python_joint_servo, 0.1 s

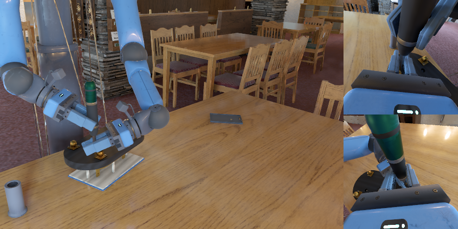R joints 7 -5 112 51 -70 124, 526 -108 216, 58 66 -47, 74 -67 -2, 30. L joints -16 29 44 74 -82 76, 521 -126 137, -20 -93 -30, -98 20 1, 14. Torso joints 724. Base. Camera 1291 -403 573, -74 55 -38, 58 81 3
right.servo_j([0.126, -0.092, 1.961, 0.889, -1.227, 2.171])
right.gripper.move(0.030)
left.servo_j([-0.272, 0.509, 0.776, 1.284, -1.429, 1.325])
left.gripper.move(0.014)
torso.move(0.724)
base.move(0.000, 0.000, 0.000)

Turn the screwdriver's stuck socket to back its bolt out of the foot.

right.servo_j([0.125, -0.094, 1.961, 0.892, -1.225, 2.168])
right.gripper.move(0.000)
left.servo_j([-0.272, 0.501, 0.796, 1.283, -1.429, 1.323])
left.gripper.move(0.000)
